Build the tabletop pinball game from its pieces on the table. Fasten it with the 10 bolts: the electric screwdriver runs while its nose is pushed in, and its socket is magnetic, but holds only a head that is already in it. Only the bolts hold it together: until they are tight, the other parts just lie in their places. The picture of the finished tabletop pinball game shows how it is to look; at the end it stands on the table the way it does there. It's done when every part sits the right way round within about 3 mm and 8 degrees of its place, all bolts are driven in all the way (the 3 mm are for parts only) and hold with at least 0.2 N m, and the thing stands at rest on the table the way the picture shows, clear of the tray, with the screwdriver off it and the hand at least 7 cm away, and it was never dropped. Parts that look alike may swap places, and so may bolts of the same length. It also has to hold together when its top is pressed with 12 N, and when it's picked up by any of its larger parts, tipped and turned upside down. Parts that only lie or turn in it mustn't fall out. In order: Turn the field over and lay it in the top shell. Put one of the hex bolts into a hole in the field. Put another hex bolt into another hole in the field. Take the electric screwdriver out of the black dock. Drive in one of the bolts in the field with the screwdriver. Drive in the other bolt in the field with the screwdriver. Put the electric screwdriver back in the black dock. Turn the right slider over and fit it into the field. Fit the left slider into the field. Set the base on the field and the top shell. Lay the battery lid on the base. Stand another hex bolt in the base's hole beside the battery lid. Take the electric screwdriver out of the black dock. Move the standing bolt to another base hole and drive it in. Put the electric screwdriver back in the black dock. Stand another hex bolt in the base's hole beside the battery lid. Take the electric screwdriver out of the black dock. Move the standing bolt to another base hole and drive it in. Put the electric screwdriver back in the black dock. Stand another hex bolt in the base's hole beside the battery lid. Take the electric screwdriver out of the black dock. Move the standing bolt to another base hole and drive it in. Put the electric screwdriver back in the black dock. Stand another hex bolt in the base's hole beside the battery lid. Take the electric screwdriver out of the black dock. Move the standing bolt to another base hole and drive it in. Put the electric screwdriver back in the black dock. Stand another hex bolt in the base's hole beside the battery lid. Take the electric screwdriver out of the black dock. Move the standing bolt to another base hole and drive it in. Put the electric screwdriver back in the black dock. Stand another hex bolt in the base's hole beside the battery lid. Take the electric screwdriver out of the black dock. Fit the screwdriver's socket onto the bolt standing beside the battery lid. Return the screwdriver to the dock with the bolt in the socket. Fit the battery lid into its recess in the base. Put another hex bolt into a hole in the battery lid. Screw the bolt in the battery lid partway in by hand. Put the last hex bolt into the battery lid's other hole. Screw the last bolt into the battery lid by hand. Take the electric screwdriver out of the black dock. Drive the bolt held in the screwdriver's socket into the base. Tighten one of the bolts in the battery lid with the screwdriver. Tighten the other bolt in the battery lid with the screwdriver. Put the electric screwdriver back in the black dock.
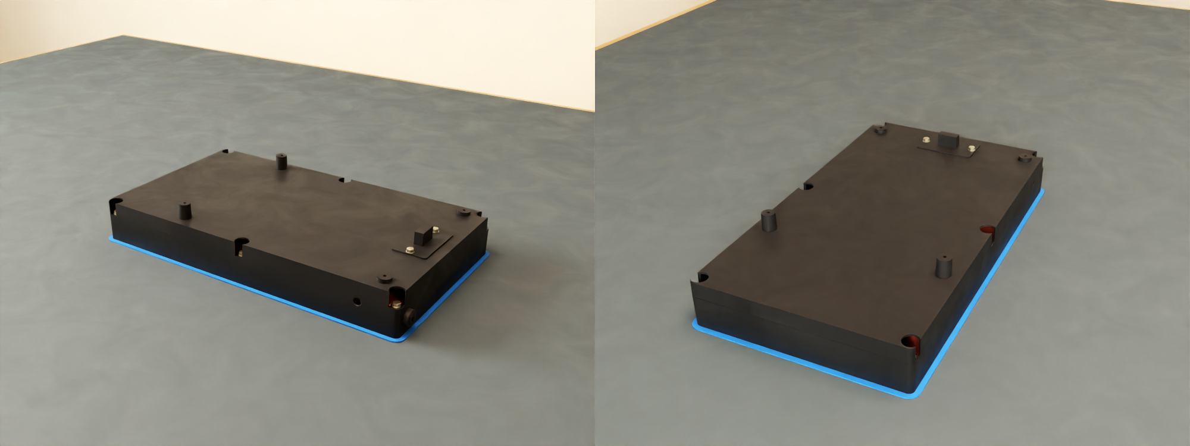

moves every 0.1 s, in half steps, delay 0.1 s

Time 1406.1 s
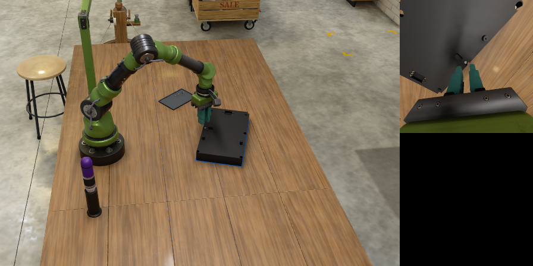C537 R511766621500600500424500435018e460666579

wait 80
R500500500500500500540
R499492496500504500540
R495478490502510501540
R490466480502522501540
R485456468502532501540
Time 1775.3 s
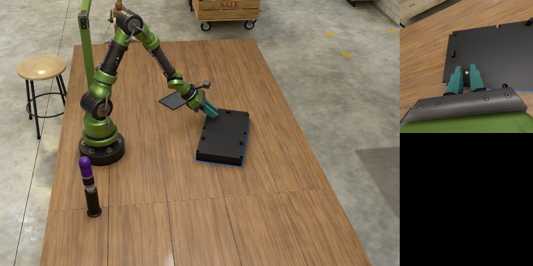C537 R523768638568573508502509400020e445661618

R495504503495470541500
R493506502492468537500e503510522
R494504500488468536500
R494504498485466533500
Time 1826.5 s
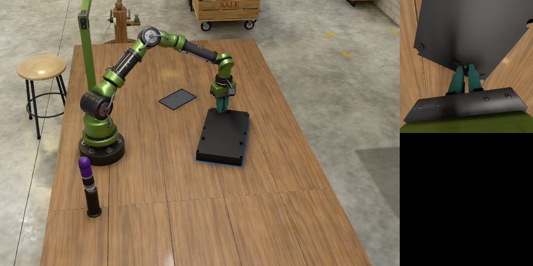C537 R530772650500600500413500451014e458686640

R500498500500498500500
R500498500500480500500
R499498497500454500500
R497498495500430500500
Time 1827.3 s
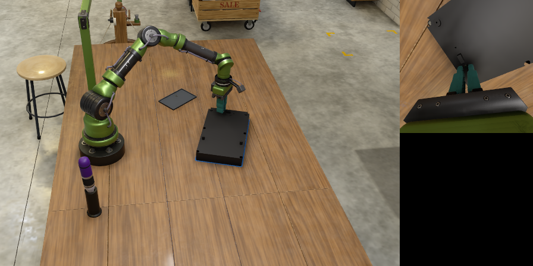C537 R529771649500600500462500407012e459683637

R500500494500400500500
R502500494500410500500
R502500494500420500500
R502500494500436500500
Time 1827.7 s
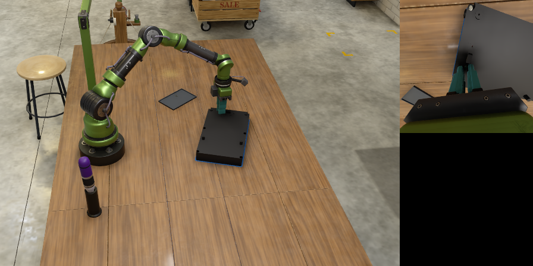C537 R529771647500600500534500406012e460681633

R501500496500454500500
R503500499500474500500
hold
hold
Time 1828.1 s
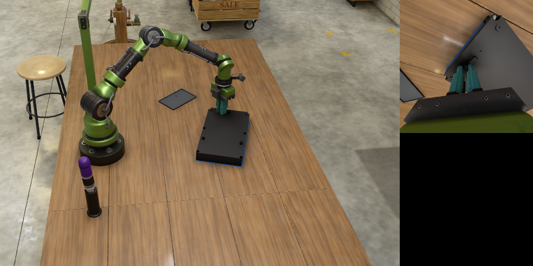C537 R530771646500600500566500425012e461680631

hold
hold
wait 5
R498500499
hold
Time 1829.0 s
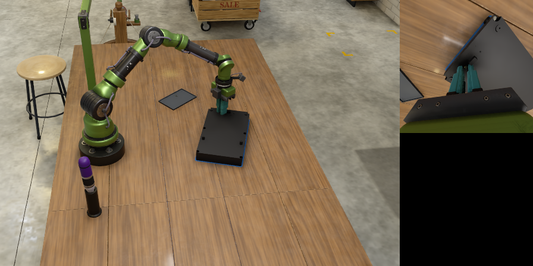C537 R530771646500600500566500425012e461680631

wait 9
R500500500500500500488
hold
hold
hold
hold
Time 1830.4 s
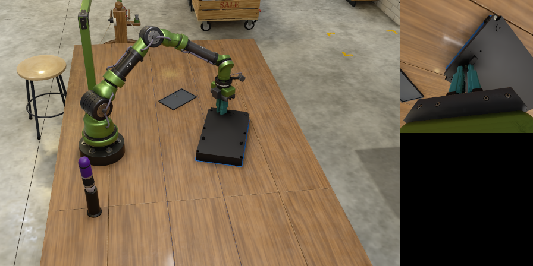C537 R529771646500600500566500425012e461680631

hold
hold
hold
hold
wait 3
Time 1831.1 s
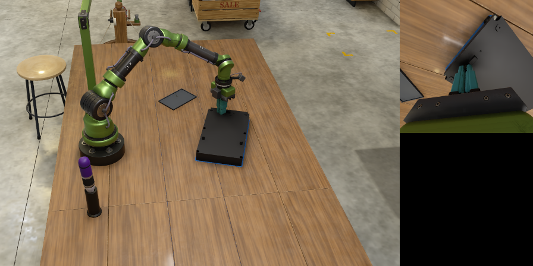C537 R529771646500600500566500425006e461680631

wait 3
R500502500
R500504500500514500500
R497504501500534500500
R497504503500554500500
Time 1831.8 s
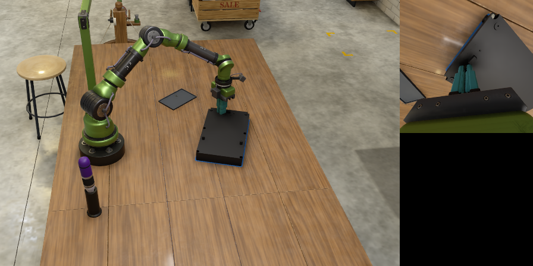C537 R529771646500600500560500420006e461680631

R497504503500570500500
R498504506500582500500
R498504506499590502500
R500504506499596502500
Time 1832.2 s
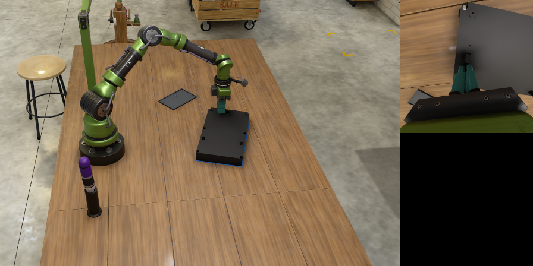C537 R529771647500600500509500400006e459681634

R502504507500598500500
R504504508500596500500
R504504506500592500500
R504504506500582500500
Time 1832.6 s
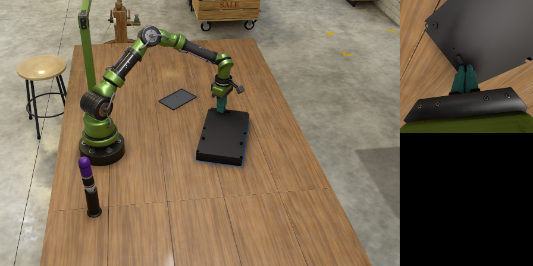C537 R529771649500600501441501419006e458684638

R505504504500570500500
R504504501500546500500
hold
R500504500500504500500
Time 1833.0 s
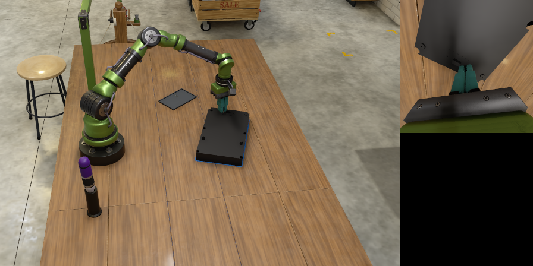C537 R530771650500600501413501451006e458686640

hold
hold
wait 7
R498502499
R498502499500500500514
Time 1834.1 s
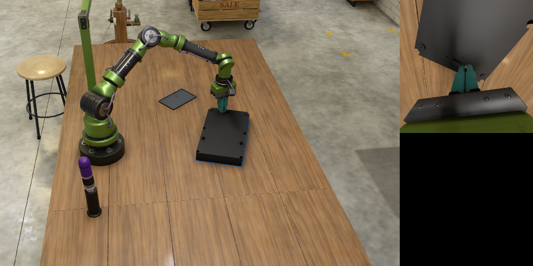C537 R530771650501600501413501451006e458686640

R498502499499500502506
hold
hold
hold
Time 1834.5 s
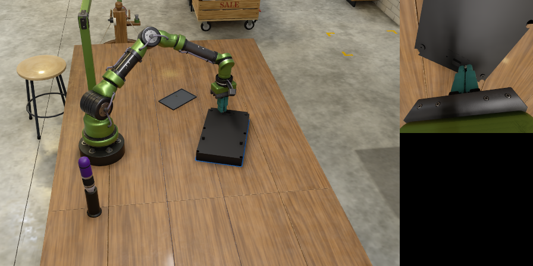C537 R530772650500600500413500451011e458686640

hold
hold
R500500500500482500500
R496500499500456500500
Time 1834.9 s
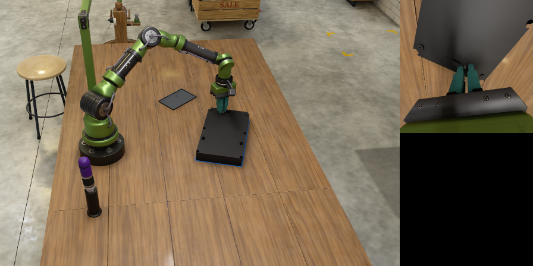C537 R530772650500600500414500450012e458686640

R495498496501432498500
R496500494501416498500
R496500492500406500500e504484480
R497500491500400500500
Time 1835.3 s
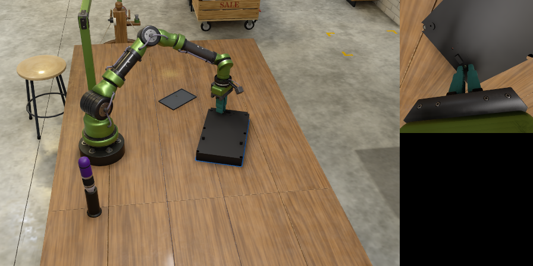C537 R529772649500600500452501412012e458684638

R499500491500400500500
R501500492500400500500
R502500492500408500500
R502498494500420500500
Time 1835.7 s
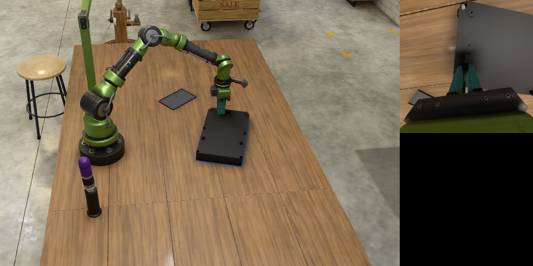C537 R529772647500600500525500403012e460681634

R504498495500436500500
R503500497500452500500
R501500498500472500500
hold
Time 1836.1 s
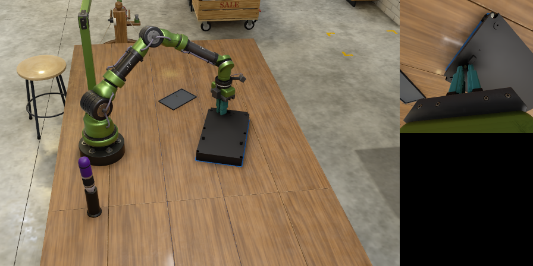C537 R529772646500600500564500423012e461680631

R500500500500498500500
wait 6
R500500500500500500488
hold
hold
hold
hold
hold
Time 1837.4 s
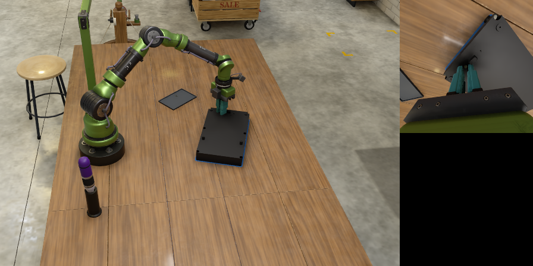C537 R529772646500600500566500425012e461680631

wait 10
R500502500
hold
R498504499500504500500
R497504501500520500500
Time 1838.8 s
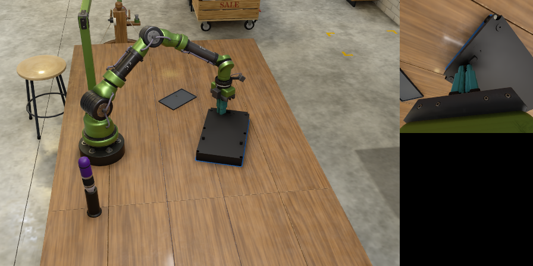C537 R529771646500600500566500425006e461680631

R497504501500540500500
R497504503500560500500
R498504506499574502500
R498504508499586502500
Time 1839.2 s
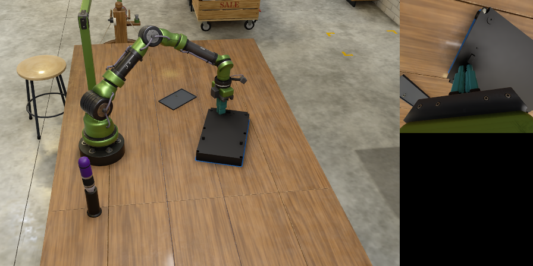C537 R529772646500600501543501410006e460680633

R499504508500592500500
R500504506500596500500
R502504507500598500500
R503504505497596501500
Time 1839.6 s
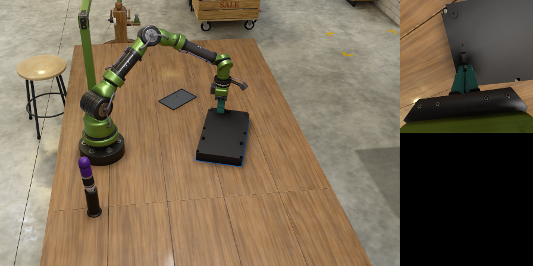C537 R529772648500600501477501403006e459683636

R503506505499590502500e501512509
R503506503500578500500
R503506503500564500500
R502506501499538502500
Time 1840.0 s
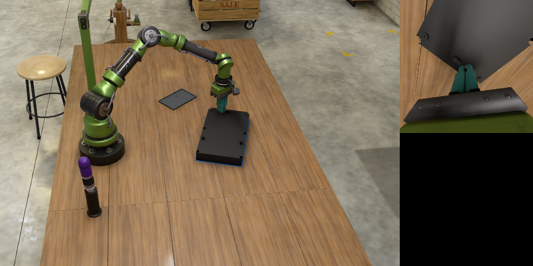C537 R530772650501600501422501437006e458685639

R500504500499514502500
hold
hold
hold
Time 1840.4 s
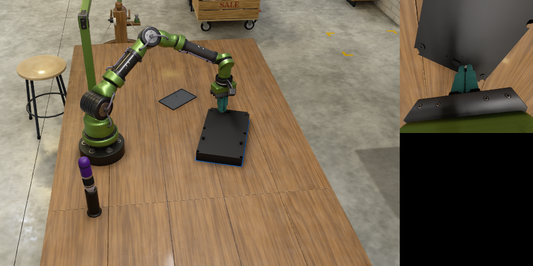C537 R530772650500600500413500451006e458686640

hold
hold
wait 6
R498504499500500500514
R498504499500500500506
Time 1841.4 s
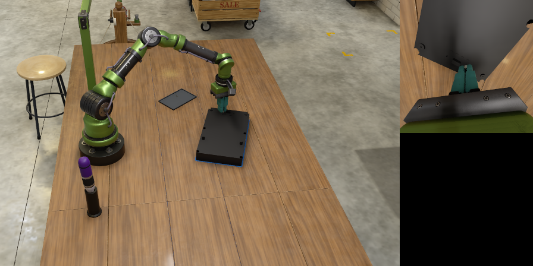C537 R530772650500600500413500451006e458686640

hold
hold
hold
hold
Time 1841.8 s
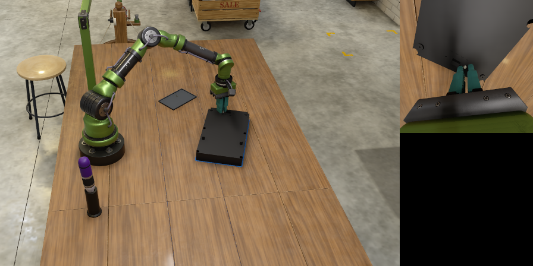C537 R530772650500600500413500451012e458686640

R501500498500496500500
R499498497500474500500
R497498497500450500500
R496498494500428500500
